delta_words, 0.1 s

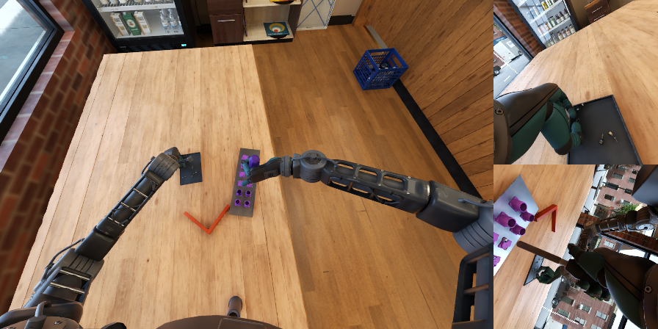R -15 514 249, -68 29 68, -71 0 -71, 0, tips 66 95 79, 21 30 72, 5 27 64, -12 30 63. L -295 706 332, 8 100 4, 48 0 -88, 3, tips 18 -33 107, 18 -60 108, 6 -43 74, -10 -41 66. Base. Head 7 66. Camera 706, 0 91 41, 100 0 0

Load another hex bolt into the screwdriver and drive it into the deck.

R right 0 tipaway 0t499500501i500500495m500503496r500503495 L left 1 down 2 tipaway 0 close 3t500496500i501504500m500500500r500500500 B500500500
